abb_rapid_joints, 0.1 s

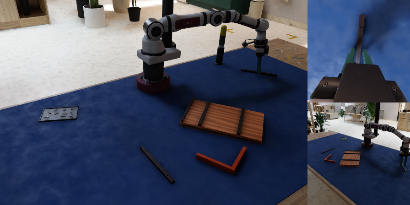R joints -75 78 31 -27 76 19, 174 576 18, 11 9 -99, 60 -80 -1, 24. Camera 1036 -634 653, -72 44 -53, 52 85 1
MoveAbsJ [-75.0,78.3,30.8,-26.7,75.9,18.7], vmax, fine, tool0;
g_MoveTo 23.6;

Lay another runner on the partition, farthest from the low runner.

MoveAbsJ [-75.0,78.7,30.4,-26.7,75.7,18.7], vmax, fine, tool0;
